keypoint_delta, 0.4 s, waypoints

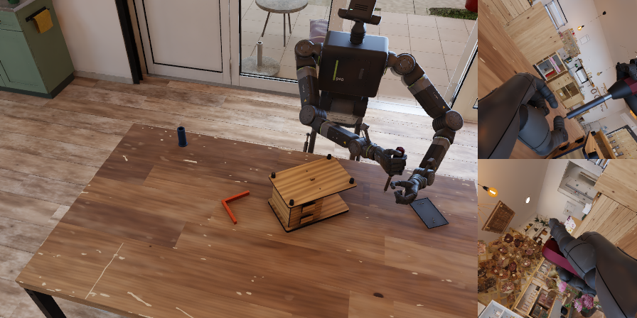R 608 942 997, 90 -28 -32, -36 -10 -93, 0, tips 67 96 77, 21 34 81, 5 28 67, -11 27 62, -27 37 71. L 588 1132 1017, -98 -17 -8, -8 -1 100, 5, tips 17 -33 107, 18 -62 108, 6 -43 74, -10 -40 66, -21 -39 60. Base. Camera 2065, -1 69 73, 100 1 0

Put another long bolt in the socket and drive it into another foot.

R400433531507500561517500559t498499503i500499494m500502494r500501495l500501498 L404405564506597534499597525t500500500i500500500m500500500r500499500l500500500 B500500500
